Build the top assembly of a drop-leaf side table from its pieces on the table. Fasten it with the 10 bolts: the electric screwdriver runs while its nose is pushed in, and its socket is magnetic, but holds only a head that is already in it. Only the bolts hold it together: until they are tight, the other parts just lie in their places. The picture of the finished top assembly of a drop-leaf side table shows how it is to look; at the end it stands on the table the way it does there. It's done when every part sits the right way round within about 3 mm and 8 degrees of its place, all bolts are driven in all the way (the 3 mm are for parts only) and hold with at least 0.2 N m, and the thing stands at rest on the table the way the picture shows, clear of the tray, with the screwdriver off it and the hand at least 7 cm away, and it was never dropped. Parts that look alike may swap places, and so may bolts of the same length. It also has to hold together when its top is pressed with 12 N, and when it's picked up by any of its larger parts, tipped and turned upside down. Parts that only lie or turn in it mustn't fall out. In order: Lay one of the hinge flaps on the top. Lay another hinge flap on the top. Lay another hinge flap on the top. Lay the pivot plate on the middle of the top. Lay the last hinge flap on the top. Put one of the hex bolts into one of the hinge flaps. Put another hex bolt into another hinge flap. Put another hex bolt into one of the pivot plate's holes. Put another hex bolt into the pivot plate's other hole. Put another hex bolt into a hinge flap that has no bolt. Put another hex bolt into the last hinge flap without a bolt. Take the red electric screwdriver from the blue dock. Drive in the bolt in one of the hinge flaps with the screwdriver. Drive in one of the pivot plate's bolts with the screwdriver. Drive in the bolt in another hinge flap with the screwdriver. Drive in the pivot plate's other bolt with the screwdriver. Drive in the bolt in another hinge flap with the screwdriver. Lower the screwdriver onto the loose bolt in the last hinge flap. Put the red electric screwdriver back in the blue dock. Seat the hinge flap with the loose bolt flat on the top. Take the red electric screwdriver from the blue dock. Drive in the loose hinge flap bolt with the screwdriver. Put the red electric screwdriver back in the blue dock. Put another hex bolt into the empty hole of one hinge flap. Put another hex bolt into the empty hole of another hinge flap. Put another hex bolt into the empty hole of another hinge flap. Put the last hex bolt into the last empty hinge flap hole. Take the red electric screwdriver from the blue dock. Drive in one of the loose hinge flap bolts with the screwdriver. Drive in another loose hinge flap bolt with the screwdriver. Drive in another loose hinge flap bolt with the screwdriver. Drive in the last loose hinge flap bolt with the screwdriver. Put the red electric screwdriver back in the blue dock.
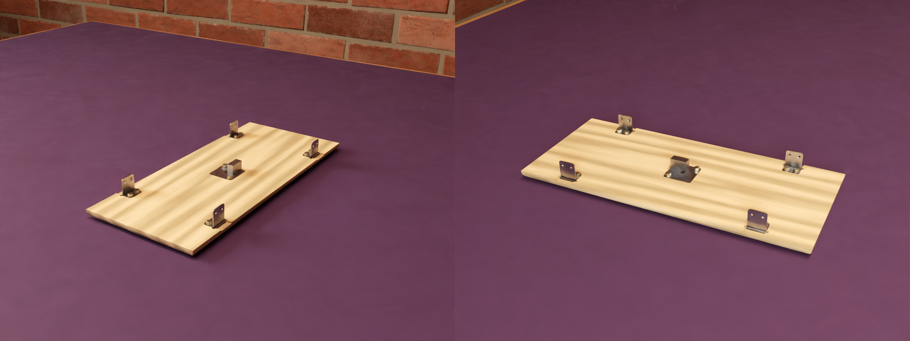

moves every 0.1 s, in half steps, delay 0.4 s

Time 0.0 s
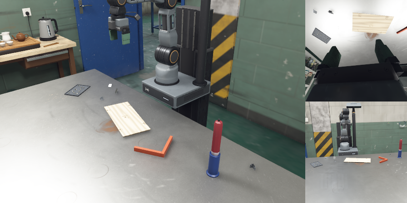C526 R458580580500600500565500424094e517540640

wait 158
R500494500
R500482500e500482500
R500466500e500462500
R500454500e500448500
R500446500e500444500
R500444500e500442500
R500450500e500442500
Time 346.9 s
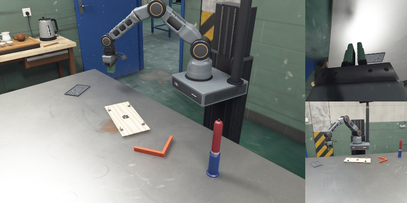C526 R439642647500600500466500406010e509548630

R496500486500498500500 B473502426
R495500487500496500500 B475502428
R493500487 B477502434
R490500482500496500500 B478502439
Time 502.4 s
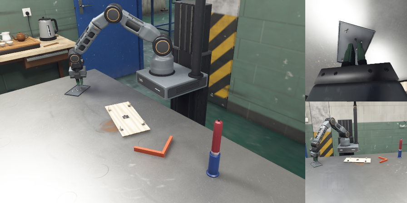C526 R383663640498599517599499513010e446555632

R501514503
R500508500
R500504500
hold
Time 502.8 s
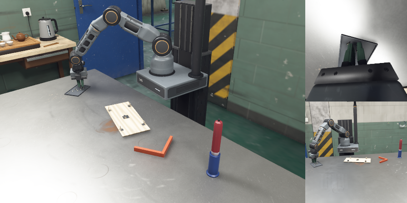C526 R382668645499599517599499514010e444559635

hold
hold
hold
hold
hold
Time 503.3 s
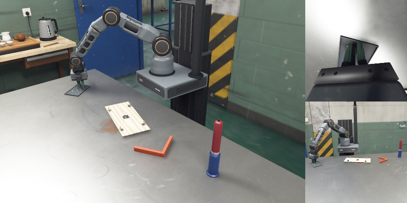C526 R382669645498599517599499514010e443560635

hold
hold
hold
hold
hold
R501500503
R502500504500500500497
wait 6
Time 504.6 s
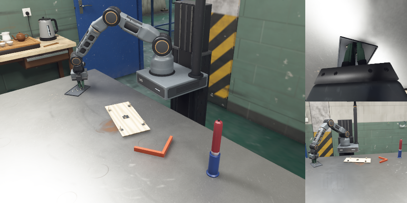C526 R383669646498599517599499514007e443560635

R500498500500500500496
hold
R500500500
R500500500500500500509
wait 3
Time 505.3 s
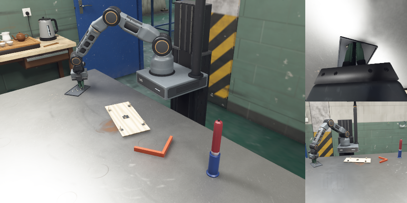C526 R383669646498599517599499514007e443559635

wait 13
R500496500
R500486500
R504470498502498501500
R511452493
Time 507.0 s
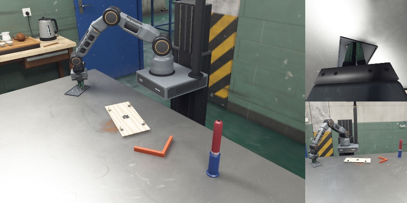C526 R383669646498599517599499514007e444559635

R525452477506492501500
R545470455513486501500
R561488436517480503500
R567492430517478503500
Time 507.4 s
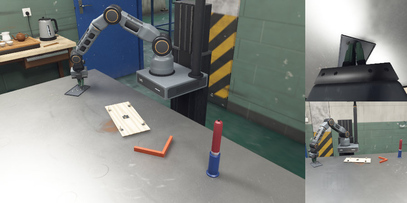C526 R384663645497598518599500515007e446555635

R566492432516480505500
R564494431518480506500
R564496431518478506500
R563496433516478505500
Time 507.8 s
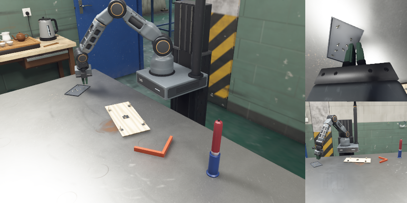C526 R395658633492596528596500528007e454546626

R563494433515480506500
R566492432516480509500
R566492432516478509500
R566496432516478509500
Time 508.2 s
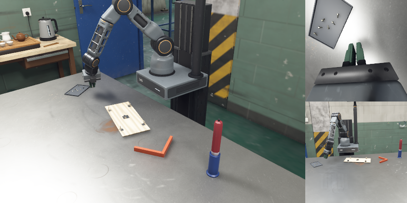C526 R409657618483591538590499543007e462541615

R565498429516480509500
R561498427513480510500
R562496425513478510500
R564498426513480510500
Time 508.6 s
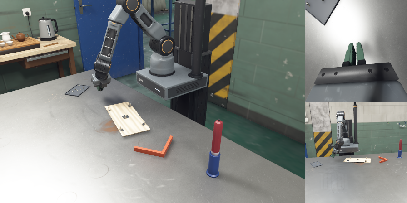C526 R423656603469584544582500557007e471538604

R565498429513480513500
R562496430513478513500
R562494430511478513500
R566496432511480513500
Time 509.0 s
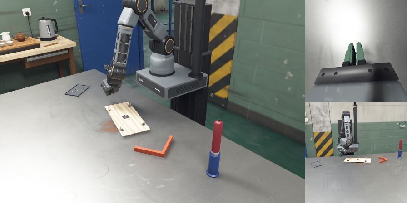C526 R435655589457578546573500568007e478539595

R567498430511480513500
R564498431511480513500
R561498432510478515500
R559496428508478514500
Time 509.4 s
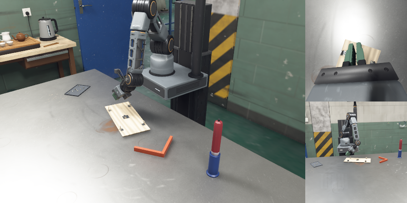C526 R451653572441567545560500580007e493543582

R561494424507478516500
R565494425507480516500
R568494424507480516500
R569492422506478517500
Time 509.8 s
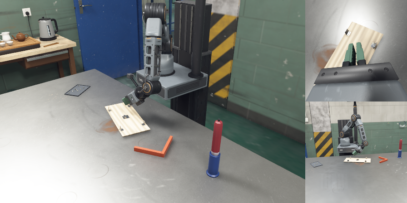C526 R463653559428557540548499588007e502547575

R568492424506478517500
R567492426506478517500
R562492425504478516500
R558492421503478518500
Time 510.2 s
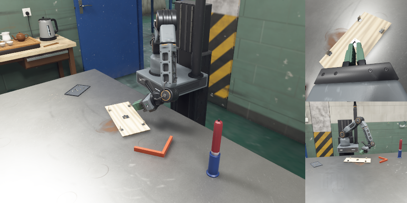C526 R479651540415545529532500595007e518556568

R557492422503478518500
R561494424501478519500
R564494426501478519500
R565492425501478519500
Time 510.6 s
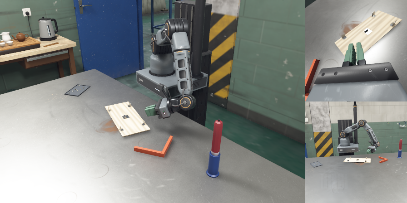C526 R493649523407532516517499599007e528565564

R564498426500478516500
R555512435498480515500
R540528452500484512500
R517540475
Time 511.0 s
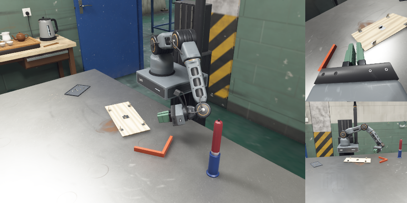C526 R508648507402518501501499600007e537578562

R502540492499496502500
R498532496
R498518499
hold
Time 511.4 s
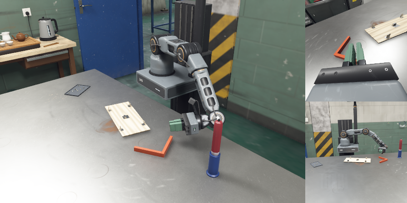C526 R517653496401510491491499600007e541593561

hold
R500500500
hold
hold
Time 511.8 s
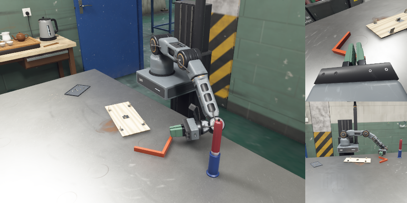C526 R516657496401510490490500599007e542597561

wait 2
R497502501
R497504501
R500506500
R500506500
R499506502
R499504502
R500504500
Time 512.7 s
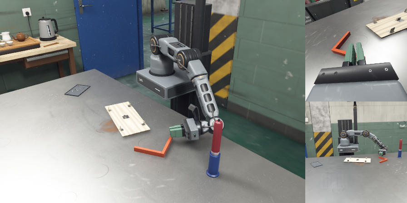C526 R516658496401510490490500599007e541598561

R500504500
R499504502
R499504502
R500500500
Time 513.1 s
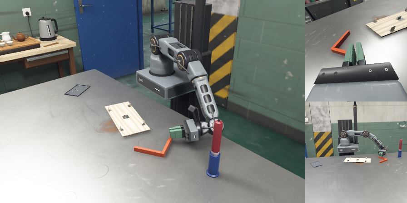C526 R516659496401510490490500599007e541599561

hold
hold
hold
hold
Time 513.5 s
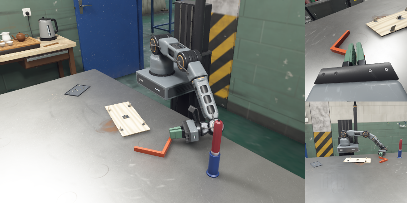C526 R516660496401510490490500599007e541599561

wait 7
R499500502500500500514
hold
hold
hold
hold
R498498499500500496500
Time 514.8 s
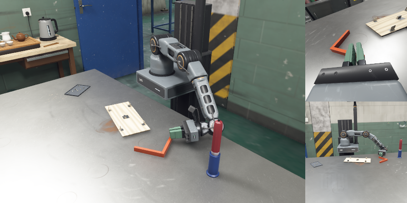C526 R516660497401510490490500599007e541599561

R498498499502500489500
R496498500504502474500
R496498500504502458500
R494498499504502446500
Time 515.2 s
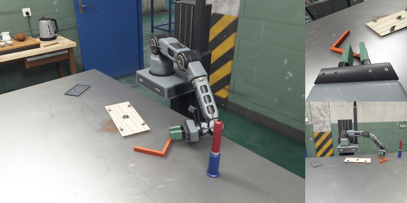C526 R516660496401510490490500599021e541599561

R493500500505504440500
R493502500505506436500
R495504501504508435500
R495506501504510435500
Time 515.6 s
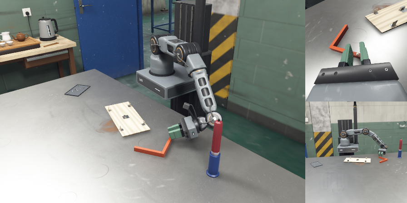C526 R515659496408538492491500600021e539585561

R495508501504510435500
R496508502501512436500
R496508502499514434500
R498508503499514439500
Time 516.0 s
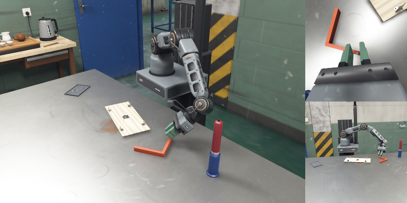C526 R514661497436576498497499600021e529570563

R498508503496514447500
R499506502497512459500
R499504502497508473500
R500502500499504486500
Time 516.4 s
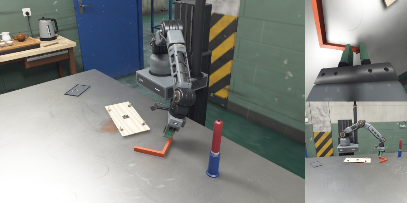C526 R513662497472596502505499600021e521564564

hold
hold
hold
hold
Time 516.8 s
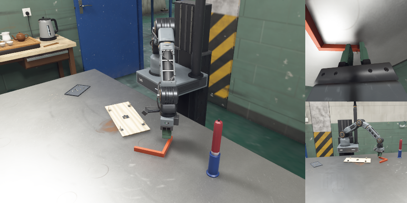C526 R513664497499600501512500599021e513561564

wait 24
R501500498500500500496
hold
hold
hold
R498500499500500500496
hold
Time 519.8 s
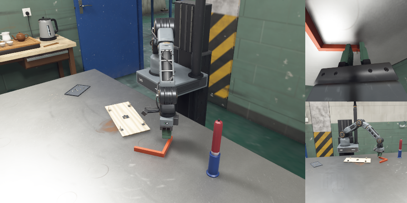C526 R513664497500600501512499599021e512562564

R499500502500500500497
hold
R500500500498500499497
hold
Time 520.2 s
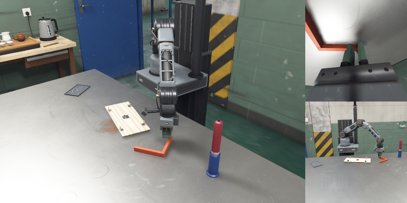C526 R513664497500600501512499599013e512562564

R500500500500500500497
hold
hold
R500500500500500500506
